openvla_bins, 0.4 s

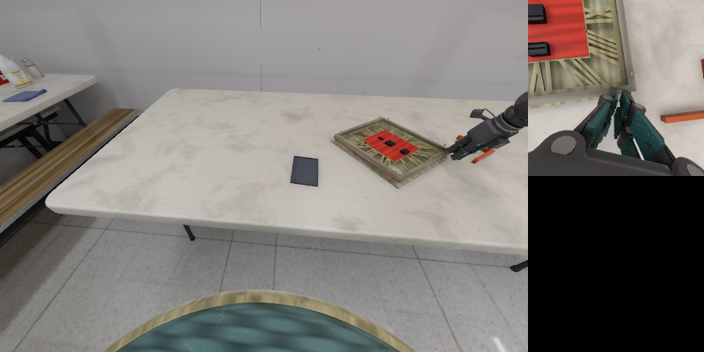R 700 -87 711, -4 42 91, 99 -7 8, 7. Base. Head 6 44. Camera 1257, 0 -71 -70

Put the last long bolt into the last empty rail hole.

127 130 129 128 128 128 16 128 128 128 128 128
